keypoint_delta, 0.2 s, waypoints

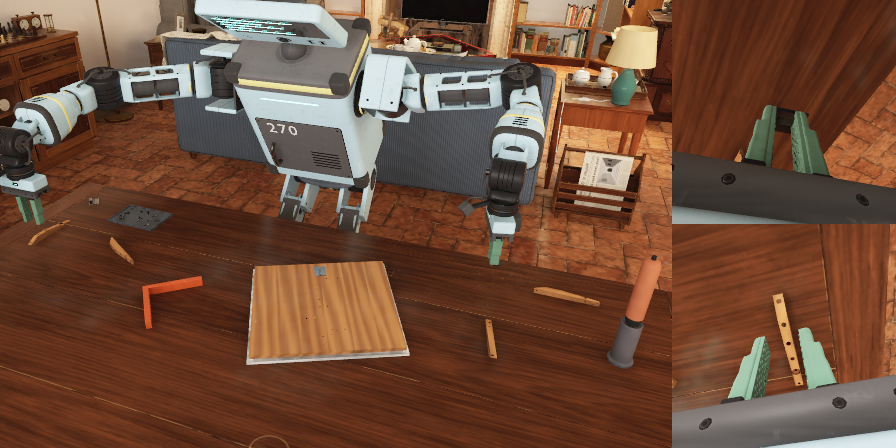R -778 718 1285, 0 100 -1, -94 0 35, 30. L 372 720 1114, 0 100 0, 10 0 99, 17. Base. Camera 784, 0 50 87, 100 -1 0

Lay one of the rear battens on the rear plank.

R501505504 L500500500498500483502500517
